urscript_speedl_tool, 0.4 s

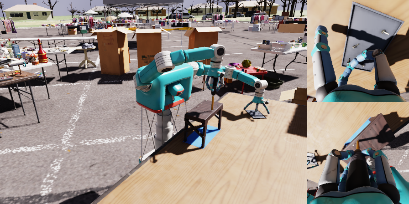R 337 398 1153, 0 100 -1, -81 1 58, 28, tips 0 -20 122, 20 0 123, 0 21 122, -20 0 122. L 776 704 1488, 0 100 0, -47 0 -88, 0, tips 0 6 110, 84 0 117, 0 -5 110, -84 0 117. Base. Camera 722, -1 38 93, 100 2 0

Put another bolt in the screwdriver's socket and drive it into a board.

speedl(in_tool([-0.001, -0.001, -0.013, 0.00, 0.00, 0.00]), a=5) # right
rq_move(230) # right
set_thumb([0.000, 0.000, 0.000]) # right
set_index([0.000, 0.000, 0.000]) # right
set_middle([0.000, 0.000, 0.000]) # right
set_ring([0.000, 0.000, 0.000]) # right
speedl(in_tool([0.000, 0.000, 0.000, 0.00, 0.00, 0.00]), a=5) # left
rq_move(255) # left
set_thumb([0.000, 0.000, 0.000]) # left
set_index([0.000, 0.000, 0.000]) # left
set_middle([0.000, 0.000, 0.000]) # left
set_ring([0.000, 0.000, 0.000]) # left
set_base([0.000, 0.000, 0.000])
